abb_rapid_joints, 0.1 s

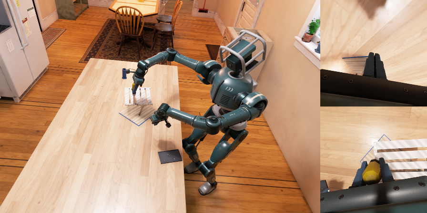R joints 104 55 -100 80 -93 79 -143, 579 -374 265, 29 -6 -95, -20 -98 0, 28. L joints 84 2 -92 61 -82 67 -34, 528 -107 152, 0 -38 -93, 100 0 0, 2. Torso joints 387. Base. Camera 1070 781 1180, -41 -65 -64, -88 47 9
T_ROB_R: MoveAbsJ [104.3,54.8,-100.4,80.5,-92.7,79.0,-142.5], vmax, fine, tool0;
T_ROB_R: g_MoveTo 27.5;
T_ROB_L: MoveAbsJ [84.2,1.7,-91.9,60.9,-82.0,66.5,-33.9], vmax, fine, tool0;
T_ROB_L: g_MoveTo 1.7;
Set_torso [386.7];
Set_base [0.0,0.0,0.0];

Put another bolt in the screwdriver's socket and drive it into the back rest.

T_ROB_R: MoveAbsJ [104.7,57.7,-101.1,87.7,-97.5,76.6,-137.7], vmax, fine, tool0;
T_ROB_R: g_MoveTo 14.5;
T_ROB_L: MoveAbsJ [84.2,1.5,-91.9,60.6,-82.0,66.6,-34.0], vmax, fine, tool0;
T_ROB_L: g_MoveTo 0.0;
Set_base [-0.1,-0.2,0.0];
